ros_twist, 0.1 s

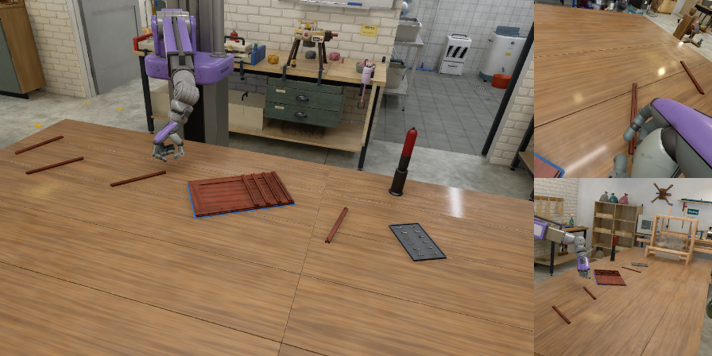R 613 260 59, 14 32 -94, 53 -82 -20, 6, tips 18 30 104, 18 66 105, 6 37 87, -8 31 78, -18 32 71. Base. Camera 1578 833 663, -83 -20 -52, -27 96 5

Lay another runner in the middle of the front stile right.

twist: {linear: {x: -0.001, y: 0.009, z: -0.002}, angular: {x: 0.00, y: 0.00, z: 0.00}}
gripper: {position: 0.006}
thumb: {thumb_x: 0.000, thumb_y: 0.000, thumb_z: 0.000}
index: {index_x: 0.000, index_y: 0.000, index_z: 0.000}
middle: {middle_x: 0.000, middle_y: 0.000, middle_z: 0.000}
ring: {ring_x: 0.000, ring_y: 0.000, ring_z: 0.000}
little: {little_x: 0.000, little_y: 0.000, little_z: 0.000}
cmd_vel: {linear: {x: 0.029, y: -0.260}, angular: {z: 0.00}}
